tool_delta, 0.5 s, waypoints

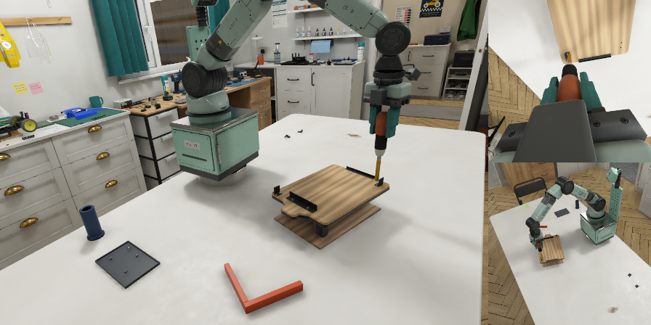R 340 270 738, 0 100 0, -59 0 81, 34. Camera 517, -3 41 91, 100 8 0

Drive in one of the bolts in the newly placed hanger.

R501496504500500500490
